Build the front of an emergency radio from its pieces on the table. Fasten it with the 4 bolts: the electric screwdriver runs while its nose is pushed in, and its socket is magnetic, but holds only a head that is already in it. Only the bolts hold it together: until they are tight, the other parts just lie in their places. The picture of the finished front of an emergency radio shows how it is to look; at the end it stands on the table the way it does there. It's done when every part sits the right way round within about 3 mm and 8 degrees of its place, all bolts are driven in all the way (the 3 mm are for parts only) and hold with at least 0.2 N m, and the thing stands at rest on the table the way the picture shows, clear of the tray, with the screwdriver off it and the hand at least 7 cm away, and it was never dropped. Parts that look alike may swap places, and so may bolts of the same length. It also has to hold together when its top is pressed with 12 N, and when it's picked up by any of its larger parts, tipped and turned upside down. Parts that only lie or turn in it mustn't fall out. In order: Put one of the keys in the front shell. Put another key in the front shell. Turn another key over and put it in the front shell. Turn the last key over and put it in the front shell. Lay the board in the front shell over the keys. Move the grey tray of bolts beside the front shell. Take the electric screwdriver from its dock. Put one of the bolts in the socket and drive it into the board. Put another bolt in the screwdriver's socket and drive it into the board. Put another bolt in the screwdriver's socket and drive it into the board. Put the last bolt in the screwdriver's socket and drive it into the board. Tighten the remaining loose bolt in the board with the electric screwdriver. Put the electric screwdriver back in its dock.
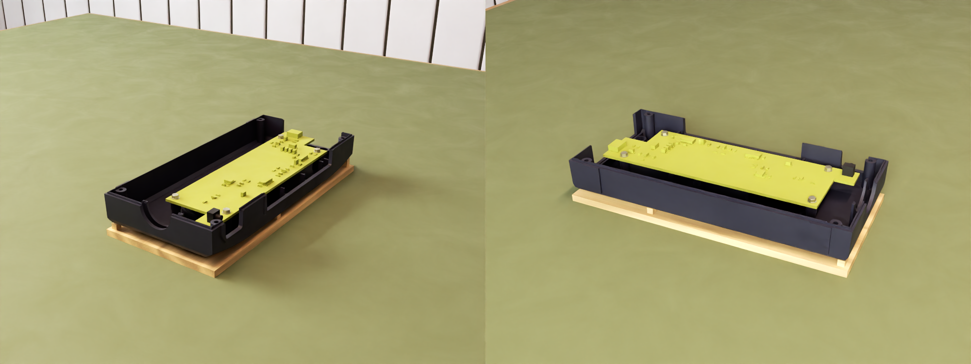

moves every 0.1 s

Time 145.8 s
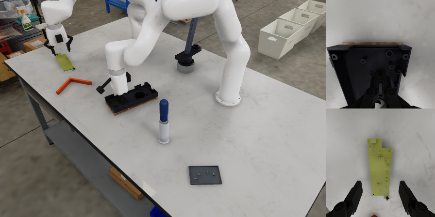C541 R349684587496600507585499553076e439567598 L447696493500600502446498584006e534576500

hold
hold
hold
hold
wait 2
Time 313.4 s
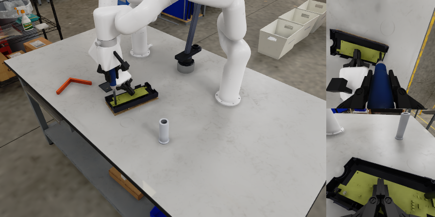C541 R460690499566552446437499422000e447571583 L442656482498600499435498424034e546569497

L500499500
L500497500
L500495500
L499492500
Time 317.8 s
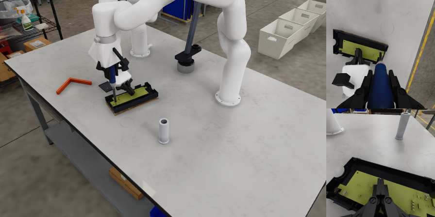C541 R460690499566552446437499422000e447571583 L442652482498600500435498424034e547568497

hold
hold
hold
hold
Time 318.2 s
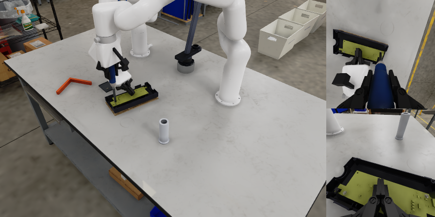C541 R460690499566552446437499422000e447571583 L442652482498600500435498424034e547568497

hold
hold
hold
hold
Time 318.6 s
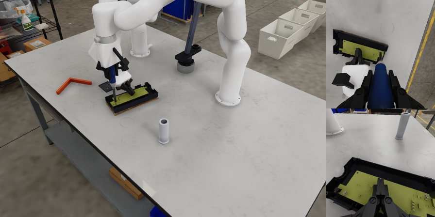C541 R460690499566552446437499422000e447571583 L442652482498600500435498424034e547568497

hold
hold
hold
hold
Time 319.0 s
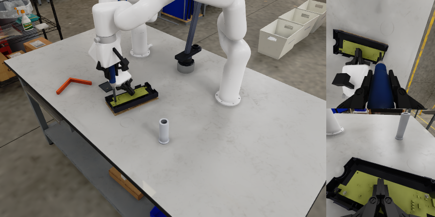C541 R460690499566552446437499422000e447571583 L442652482498600500435499424034e547568497

hold
hold
hold
hold
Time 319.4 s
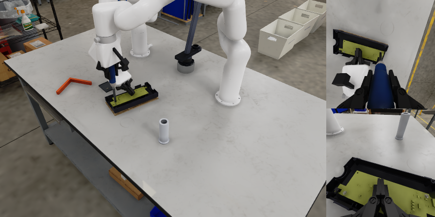C541 R460690499566552446437499422000e447571583 L442652482498600500435499424034e547568497

hold
hold
hold
hold
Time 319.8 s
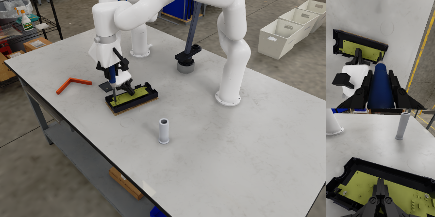C541 R460690499566552446437499422000e447571583 L442652482498600500435498424034e547568497

hold
hold
hold
hold
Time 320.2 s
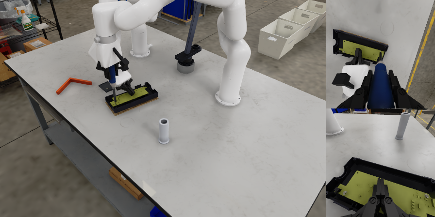C541 R460690499566552446437499422000e447571583 L442652482498600500435499424034e547568497

hold
hold
hold
R500503502501500500514
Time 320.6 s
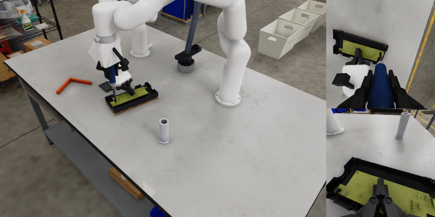C541 R460690499566552446437499422000e447571583 L442652482498600500435498424034e547568497

R498498502
R496490504501500501503
R492483509504500505500
R487479515508500510500
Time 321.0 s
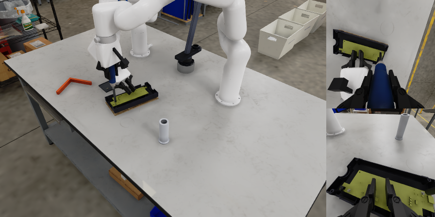C541 R458686501565555447437500422020e448568587 L442652482498600500435499424034e547568497

R483483525514500515500
R480486532518500520500
R476490536521501524500
R474495538522501526500
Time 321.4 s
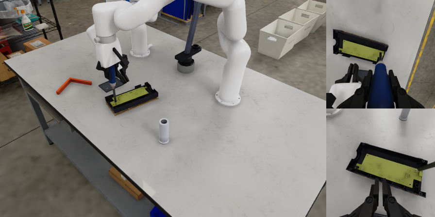C541 R450681513547580463437501423008e456562604 L442652482498600500435499424034e547568497

R474500539522500526500
R475504538521500525500
R475510537521501525500
R477516535521501525500
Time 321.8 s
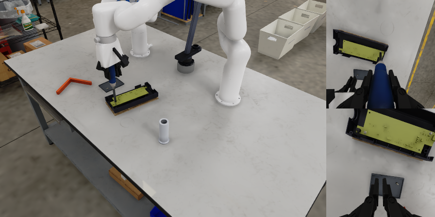C541 R439682528514598489435500424008e461561614 L442652482498600500435499424034e547568497

R481520529518500521500
R486522521514500516500
R491520512508500509500
R497517505504500504500
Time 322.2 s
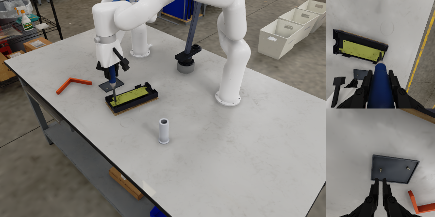C541 R432690537491599508435500424008e459561609 L442652482498600499435499424034e547568497

R499511502
hold
R499501499
hold
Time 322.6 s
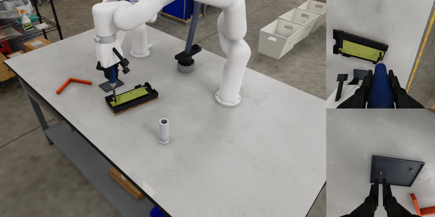C541 R432693538490599509435500424008e458562606 L442652482498600500435498424034e547568497

R500500500
hold
hold
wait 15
R500501500
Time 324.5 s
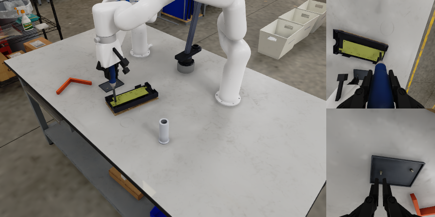C541 R432693538490599509435500424008e458562606 L442652482498600500435499424034e547568497

R500502500
R501504500499499500500
R501505499
R500506500500499500500
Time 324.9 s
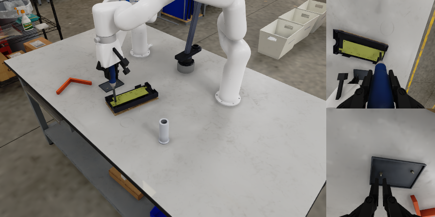C541 R432695538490599508436500423008e457562605 L442652482498600500435498424034e547568497

R500505499500499500500
R500505500
R500505500
R500504501
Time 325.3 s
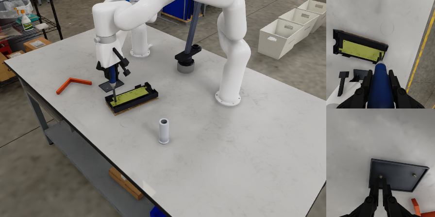C541 R432697538490599509436500423008e456562603 L442652482498600500435498424034e547568497

R500503500
R500502500
R500502500
R500502500
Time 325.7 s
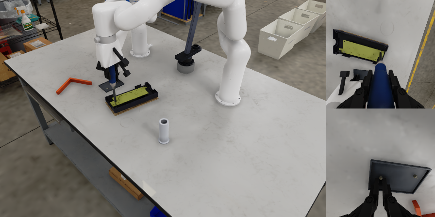C541 R432698537490599508436500423008e456562602 L442652482498600500435499424034e547568497

R500503500
R500500500
hold
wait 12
R500499500500500501500
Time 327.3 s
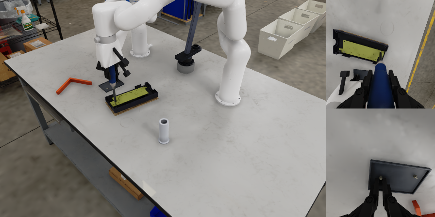C541 R432698537490599508436500423008e456562602 L442652482498600500435499424034e547568497

hold
hold
hold
R500501500
hold
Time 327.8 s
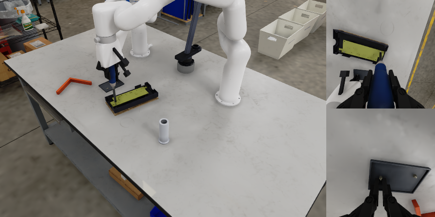C541 R432698537489599508436499423008e456562602 L442652482498600500435499424034e547568497

hold
hold
hold
R500500500501500500492
hold
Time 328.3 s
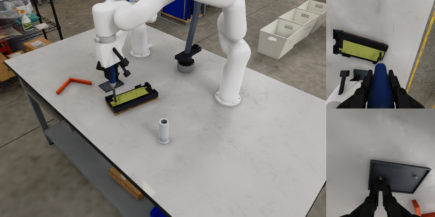C541 R432698537489599508436499423008e456562602 L442652482498600500435499424034e547568497

hold
hold
hold
hold
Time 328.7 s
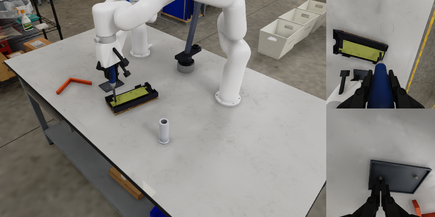C541 R432698537489599509436500423002e456563602 L442652482498600500435499424034e547568497

hold
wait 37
L500497500
L500490500
L500482500500503500500
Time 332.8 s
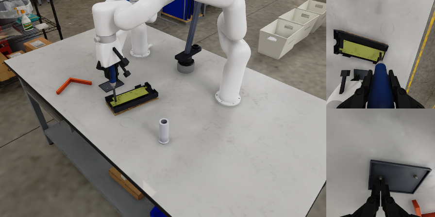C541 R432698537489599509436500423002e456563602 L443651482498600500435499424034e547568497

L499474500500511500500
R500497500 L499474501500520499500
R500491500 L498478505500527499500
R499483498498500498500 L497484510500530500500
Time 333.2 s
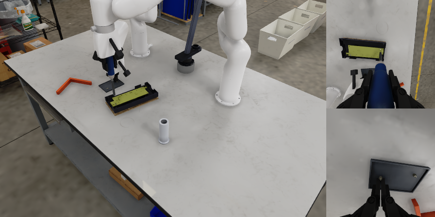C541 R432696537489599509436500423002e456562603 L442641483499600500418499443034e548568497

R498479496495499492500 L495491514500531500500
R496478493492498484500 L493493516500531500500
R494478490488497478500 L493496520500531499500
R492478487484496474500 L492497521500531499500
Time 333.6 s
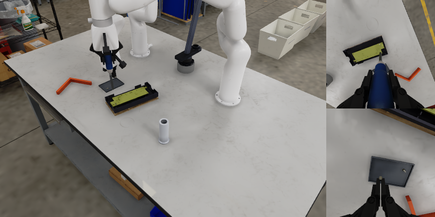C541 R431687535508600498439504421002e459561611 L439639489499600500401499484034e546569497

R490480485482496472500 L492497523500531500500
R489484483481497471500 L492499522500532500500
R488489482481497472500 L491499522500531500500
R485495481481497472500 L491499523500531500500
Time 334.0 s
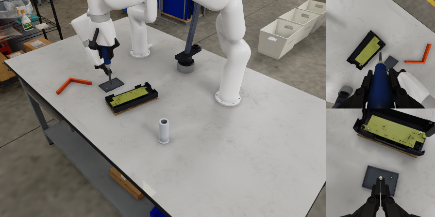C541 R427680528546585476445506417002e453562606 L436638498500600500405500530034e543571498

R485501480480497473500 L492500523500531500500
R485506481480498473500 L492500523500530500500
R488510482481498474500 L493500520500527500500
R493512483483499478500 L494502516501521500500
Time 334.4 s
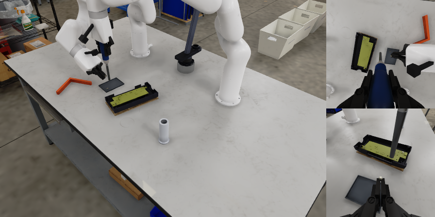C541 R421682520573554459450502413002e435571590 L432638508500600501426500567034e539573499

R504512484488499484500 L496506509500513500500
R512509486493500491500 L499509503500505500500
R516507489 L500506502
R511505493
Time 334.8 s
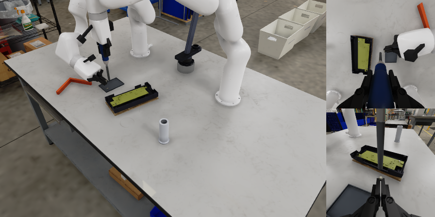C541 R425685514581537454451500413002e426579583 L431641510500600501434500575034e537574499

R507502496500500499500 L500498500500500500500
hold
hold
hold
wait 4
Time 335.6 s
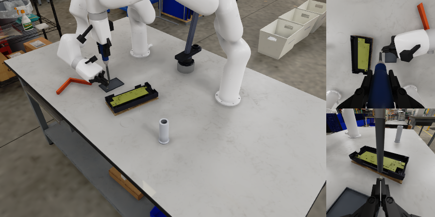C541 R427686513581536454451500413002e426579583 L431641510500600501434500575034e537574499

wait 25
L499499500
L496500502
L493501503
L495503503
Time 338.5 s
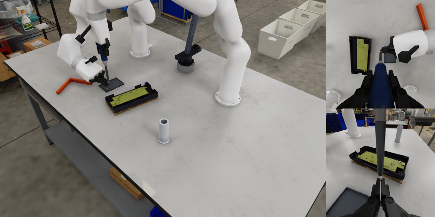C541 R427686513581536454451500413002e426579583 L430642511501600501434500575034e536575499

L498503501
L499503500
L500501500
hold
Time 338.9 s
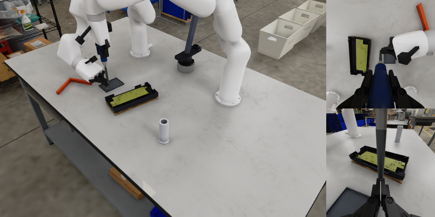C541 R427686513581536454451500413002e426579583 L429643511500600501434500575034e535575499

hold
hold
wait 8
L500500500500499500500
L500501500500492500500
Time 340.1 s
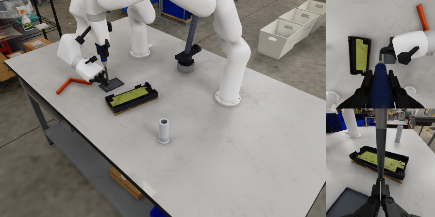C541 R427686513581536454451500413002e426579583 L429643511500600501433500574034e535575499

L500501500500485500500
L500501500500481500500
L500500500500480500500
L500501500500480500500
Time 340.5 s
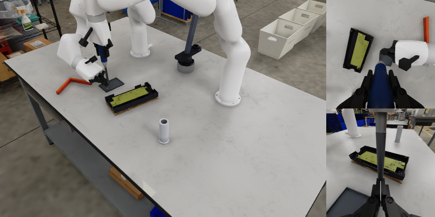C541 R427686513581536454451500413002e426579583 L429644511500600501416500554034e535575500

L500500500500480500500
L500501500500480500500
L500501501500481500500
L500501501500481500500
